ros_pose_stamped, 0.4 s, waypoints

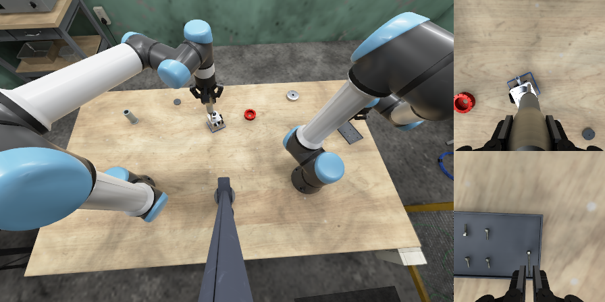R 384 -726 57, 0 1 -100, 91 41 0, 8. L 385 46 260, 0 0 -100, 0 100 0, 37. Camera -103 -4 839, 38 -2 -92, -6 -100 0
right_pose: {position: {x: 0.3843, y: -0.7261, z: 0.0573}, orientation: {x: -0.545, y: -0.838, z: -0.002, w: 0.003}}
right_gripper: {position: 0.0078}
left_pose: {position: {x: 0.3853, y: 0.0456, z: 0.2599}, orientation: {x: 0.001, y: 1.000, z: 0.000, w: 0.002}}
left_gripper: {position: 0.0374}

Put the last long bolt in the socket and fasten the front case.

right_pose: {position: {x: 0.3833, y: -0.7270, z: 0.0498}, orientation: {x: -0.545, y: -0.838, z: -0.002, w: 0.003}}
right_gripper: {position: 0.0089}
left_pose: {position: {x: 0.3853, y: 0.0456, z: 0.2584}, orientation: {x: 0.007, y: 1.000, z: 0.000, w: 0.002}}
left_gripper: {position: 0.0278}
